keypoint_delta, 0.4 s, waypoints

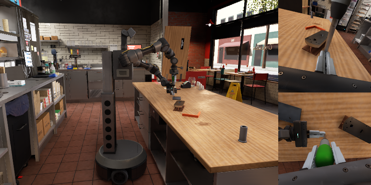R 364 271 1992, 3 100 1, 31 0 -95, 35. L 364 416 2004, 1 23 -97, -100 0 -1, 1. Base. Camera 1272, 0 19 98, 100 0 0

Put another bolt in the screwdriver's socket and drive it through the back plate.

R500499499505501467494501538 L500500500504500501495500501 B500500500
